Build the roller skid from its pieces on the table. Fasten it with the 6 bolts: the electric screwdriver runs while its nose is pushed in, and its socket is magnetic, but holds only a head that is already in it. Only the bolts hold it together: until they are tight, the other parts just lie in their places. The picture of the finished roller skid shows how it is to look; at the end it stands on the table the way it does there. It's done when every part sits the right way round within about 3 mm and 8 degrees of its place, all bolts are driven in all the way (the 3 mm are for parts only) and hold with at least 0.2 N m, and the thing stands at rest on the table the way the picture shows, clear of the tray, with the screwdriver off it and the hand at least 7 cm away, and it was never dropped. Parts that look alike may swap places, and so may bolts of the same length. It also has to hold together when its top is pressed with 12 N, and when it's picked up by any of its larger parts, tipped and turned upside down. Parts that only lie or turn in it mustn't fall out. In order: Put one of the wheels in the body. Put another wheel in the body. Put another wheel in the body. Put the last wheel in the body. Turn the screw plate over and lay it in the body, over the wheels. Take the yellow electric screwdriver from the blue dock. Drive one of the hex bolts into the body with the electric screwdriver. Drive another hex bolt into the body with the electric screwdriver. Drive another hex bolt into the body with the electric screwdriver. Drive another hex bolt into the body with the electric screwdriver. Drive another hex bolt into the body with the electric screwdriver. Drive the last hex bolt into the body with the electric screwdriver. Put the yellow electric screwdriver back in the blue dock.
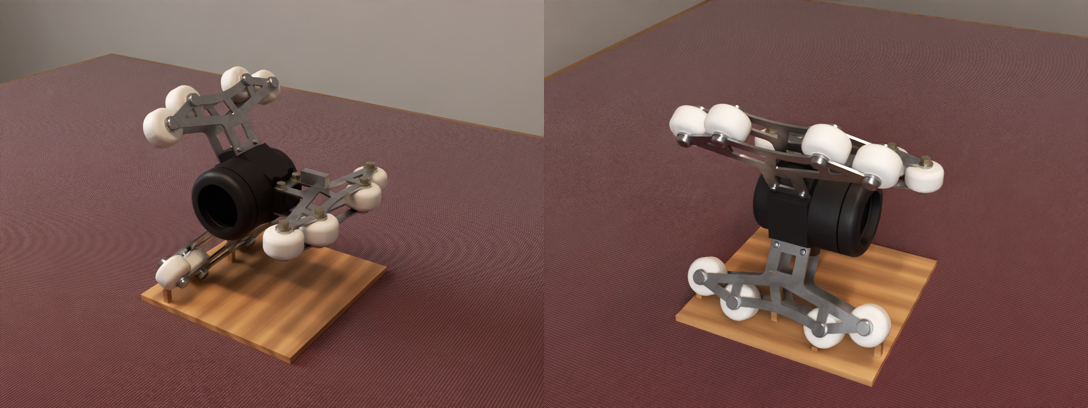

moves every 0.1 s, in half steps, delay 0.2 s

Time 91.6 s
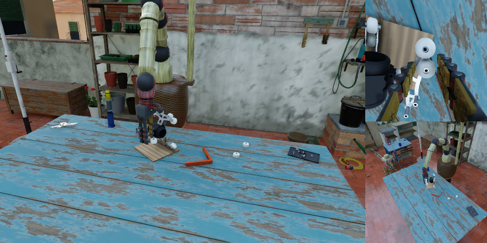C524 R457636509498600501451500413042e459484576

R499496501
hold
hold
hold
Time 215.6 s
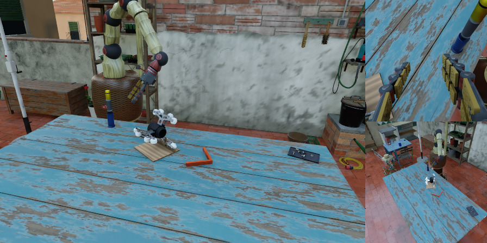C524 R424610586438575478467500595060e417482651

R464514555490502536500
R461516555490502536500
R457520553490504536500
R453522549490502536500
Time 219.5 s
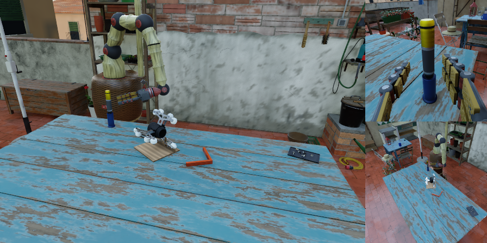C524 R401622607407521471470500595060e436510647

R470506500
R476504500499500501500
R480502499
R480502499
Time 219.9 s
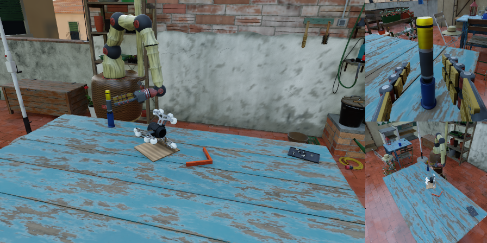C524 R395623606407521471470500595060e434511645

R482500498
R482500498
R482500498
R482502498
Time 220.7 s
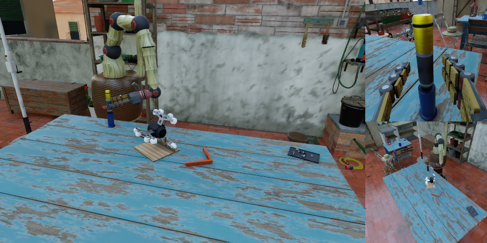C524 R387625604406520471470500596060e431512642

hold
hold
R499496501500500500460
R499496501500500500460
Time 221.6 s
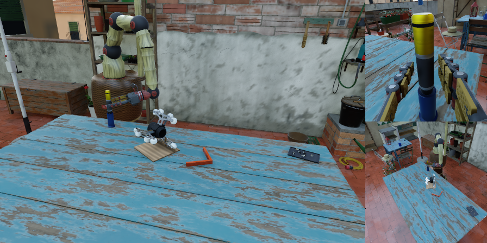C524 R385626603406520471470500596037e430512641

R497498503
hold
hold
hold
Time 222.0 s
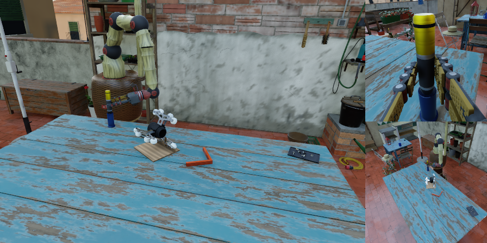C524 R386626603407521471470501596030e430512642

hold
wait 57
R498490504
R498480504
R499464501
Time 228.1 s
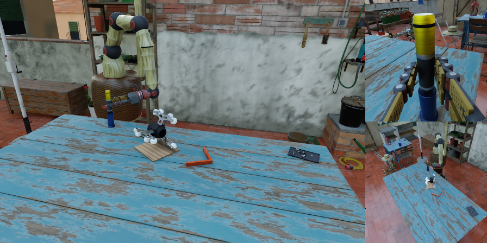C524 R386625603407521471470501595030e430511642

R500448500
R500434500
R501426501
R501424501
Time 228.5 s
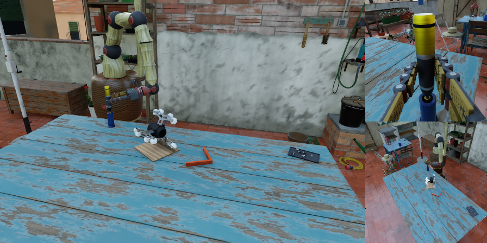C524 R385616603407521471470501595030e426503645

R500424503
R499430501
R499436501
R500448503
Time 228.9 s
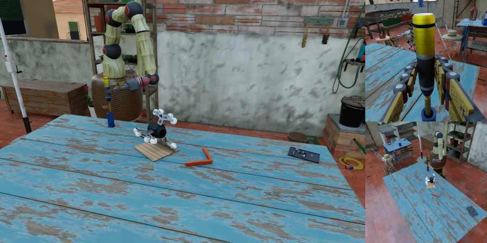C524 R386600603407522471470501595030e420490651

R501464504
R500480503
R499490501
hold
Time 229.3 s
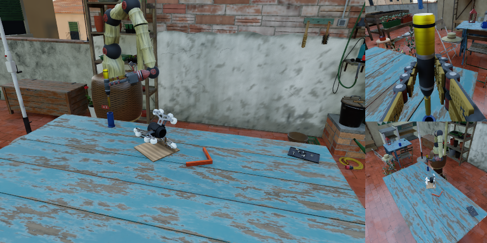C524 R386593603407521471471501596030e417485654

hold
hold
R498496504
B500503500
B500506500
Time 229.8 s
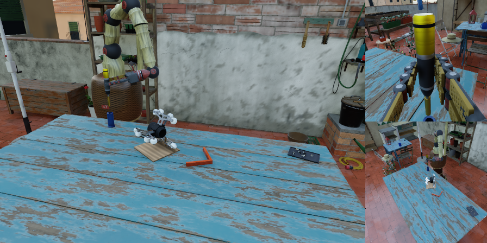C524 R386592603407521471471501596030e417485654

B500509500
B500512500
B500516500
B499519500
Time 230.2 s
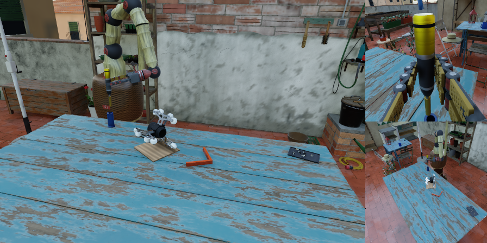C524 R389592602407521471471501596030e421485653

B499522500
B500524500
B500527499
B499530499
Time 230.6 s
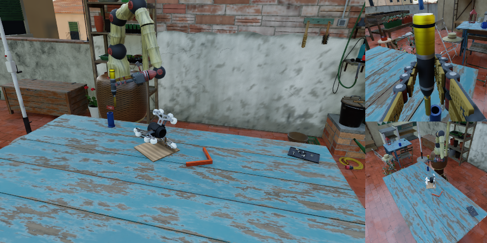C524 R399592601407521471471501596030e430485651

B499533500
B500536500
B500538500
B499540500
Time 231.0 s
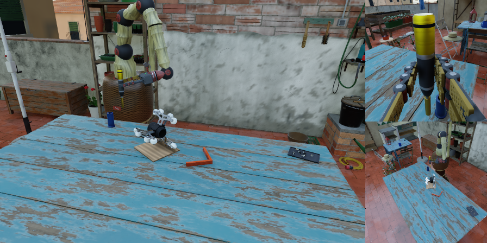C524 R412592597407521471471501596030e444485647

B499543500
B499545499
B500547499
B500549500
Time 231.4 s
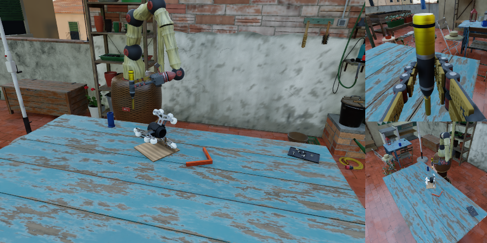C524 R430592593406521471471501596030e462485643

B499551500
B499552500
B499553500
B499555499
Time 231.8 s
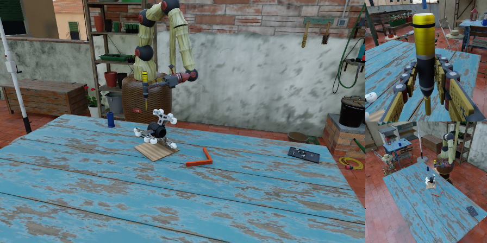C524 R451592588406521471471501596030e483485638

B499556499
B499557500
B499558500
B499558499
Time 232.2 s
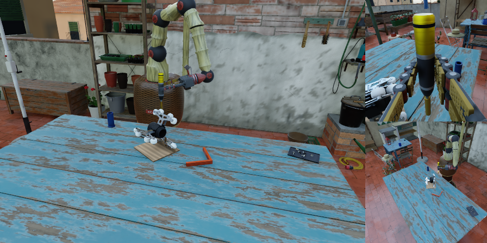C524 R475592582406521472471501596030e507485632

B499559499
B499560500
B499559500
B499559499
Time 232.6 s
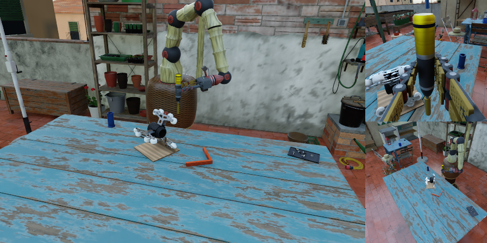C524 R500592577406521472471501596030e532485627

B499559499
B499559500
B499558500
B500557499
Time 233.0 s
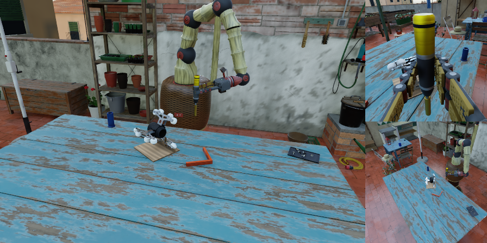C524 R525592571406521472471501596030e556485621

B500557499
B499556500
B499554500
B499553500
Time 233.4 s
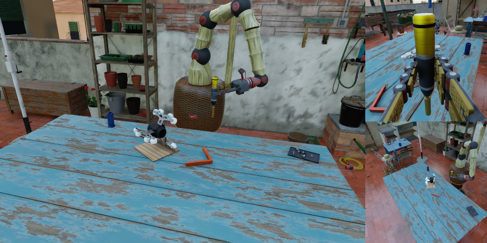C524 R549592564406521472472501596030e580485615

B499551499
B499550499
B499548500
B499546500
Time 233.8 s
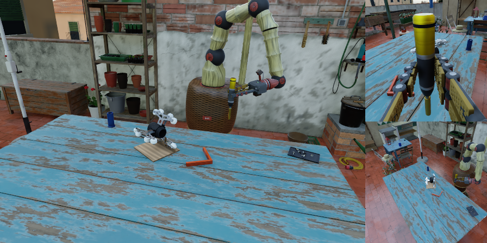C524 R570592559406521472472501596030e602485609

B500544500
B500541500
B499539499
B499537499
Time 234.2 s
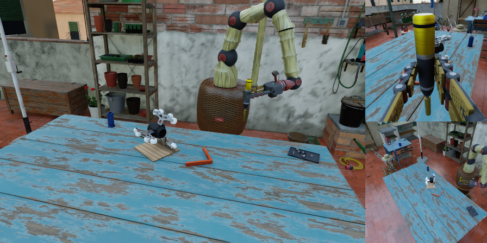C524 R589592555406521472472501596030e621485605

B500534500
B500532500
B499529500
B499526500
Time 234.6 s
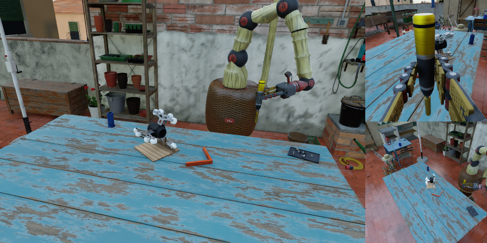C524 R604592551406521472472501596030e636485601

B500523500
B500520500
B500517500
B500514499
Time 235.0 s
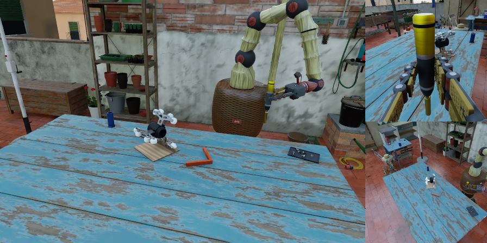C524 R614592549406521472472501596030e646485599

B500511499
B500508500
hold
hold
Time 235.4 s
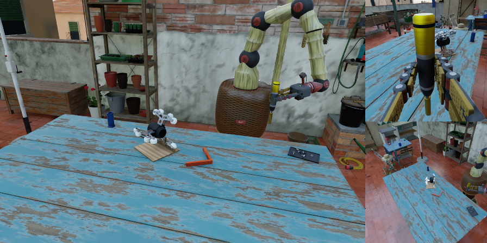C524 R619592547406521472472501596030e650485597

hold
hold
hold
hold
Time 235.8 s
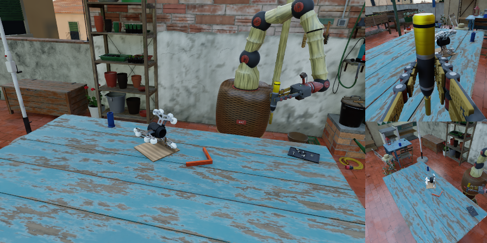C524 R618592548406521472472501596030e651485597

hold
hold
hold
hold
hold
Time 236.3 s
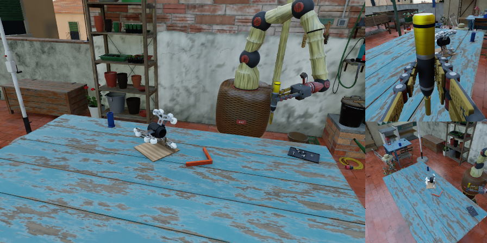C524 R619592547406521472472501596030e651485597

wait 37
R497496503500502497500
R492494500500504494500
R487490495502506490500
R482484489504512483500
R479478484505516479500
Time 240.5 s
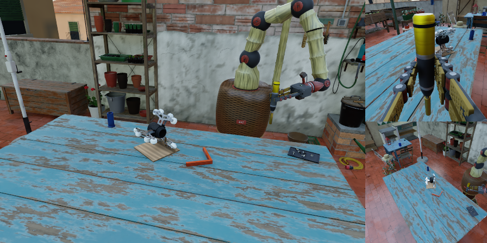C524 R617592547406525475475501597030e648483597

R477470478504518475500
R478468476503520473500
R477468478503520470500
R478468479501520472500
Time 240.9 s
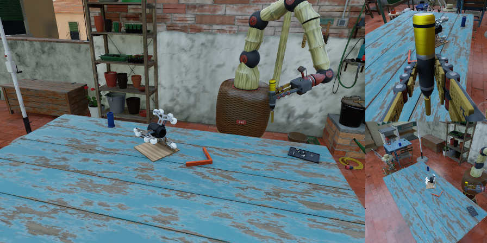C524 R612587542410543489488501599030e637474598

R481470482498520472500
R482476487498520472500
R482478489498520472500
R482480492497520470500
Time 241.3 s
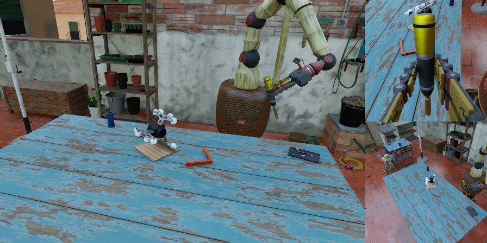C524 R608582538422562503504501600030e626467601

R483482496496520472500
R482484501494520473500
R486486502494520473500
R487488504493520471500
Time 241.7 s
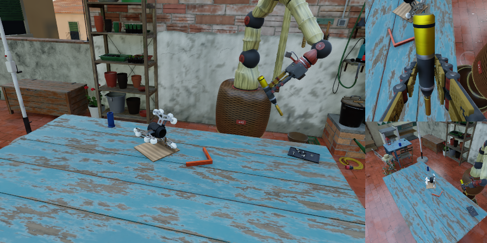C524 R604580537438578512520501598030e617463605

R491490502491520473500
R496492504491520473500
R498492504488520473500
R501494507487520474500
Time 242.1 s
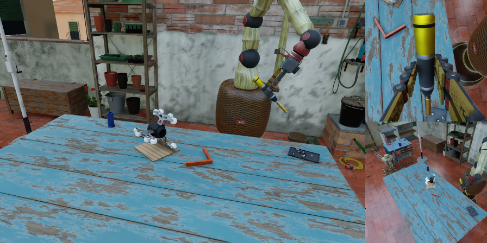C524 R602579537459590515535500594030e611460610

R502494509487520474500
R505496509487520474500
R508496509487520474500
R512496508485520475500
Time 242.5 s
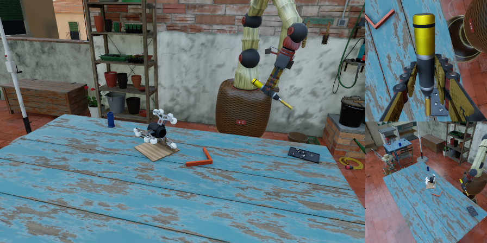C524 R603580538480597511549500587030e606457618

R514496506484520477500
R518498505481520477500
R521498505481520477500
R524498502480520478500
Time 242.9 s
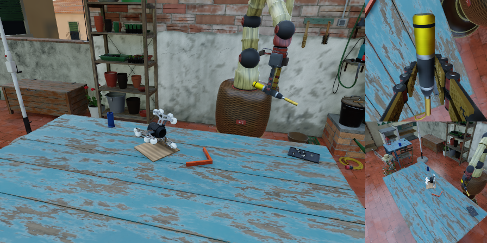C524 R607580539499600500561500579030e604456627

R526498498480520478500
R528498496480520478500
R530496494478520479500
R534496493477520481500
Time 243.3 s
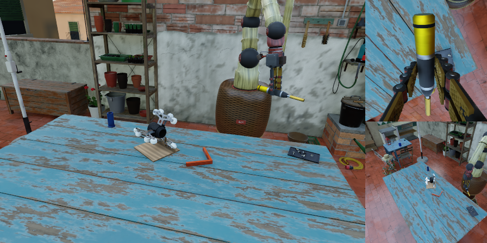C524 R614581538515598484573500569030e603456636

R537496490477520481500
R536500492478520482500
R530502491479518486500
R523504495482514489500
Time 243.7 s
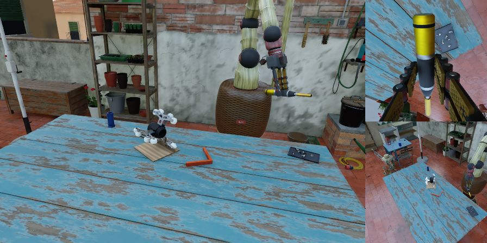C524 R622582536524590465583500556030e603458643

R516504499486508491500
R507502502492504494500
hold
hold
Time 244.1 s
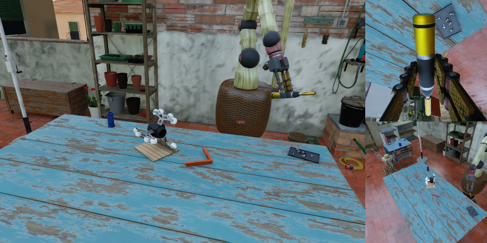C524 R626584534527585454587500550030e603461647

R500496503
hold
hold
hold
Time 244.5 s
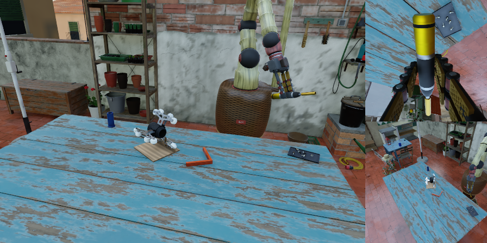C524 R627584534527585454587500550030e603461647

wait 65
R500496506501500501500
R500498511504500504500
R502508517508500506500
R505524526512500510500
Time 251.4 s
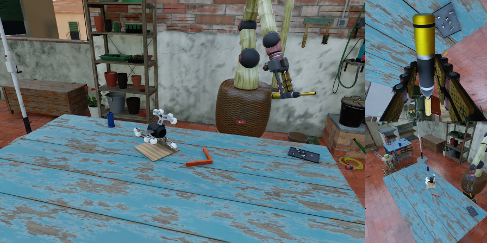C524 R627585535526585455587500550030e603460647

R508538536515498513500
R514546542516498515500
R515548543518498516500
R515550543519498518500
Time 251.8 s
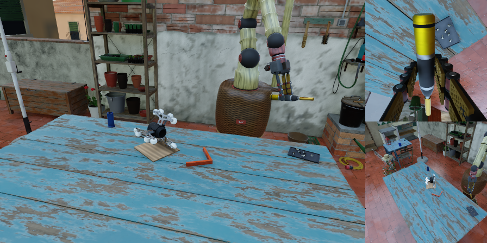C524 R628591541518591463586503551030e604456639

R515550540521498516500
R515550537518498516500
R517550536518498516500
R518552538518498516500
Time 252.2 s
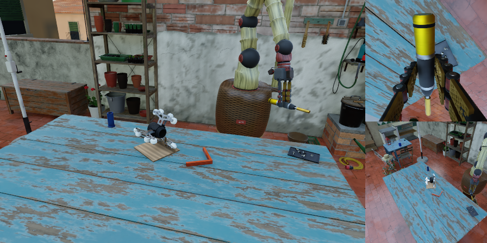C524 R632603549505597477585508553030e608456627

R518552535518498516500
R520554533516498515500
R521556529515498513500
R519562529514498512500
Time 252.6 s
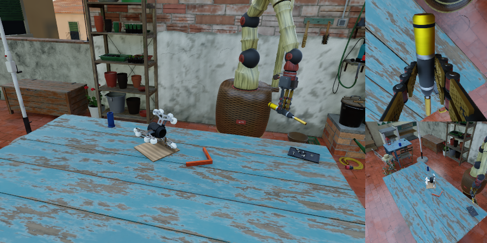C524 R635616556492599490583512555030e617461614

R519564526512498510500
R517564525511500512500
R513556518508500509500
R507546513507498507500
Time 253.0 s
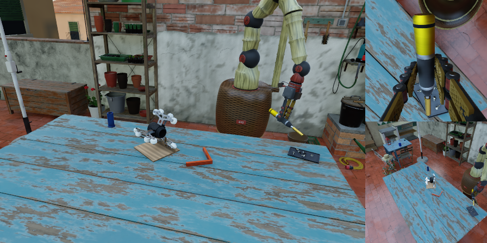C524 R640630561481598501581515557030e629471600

R501530507
R498518504501500501500
R497510503
R499506501
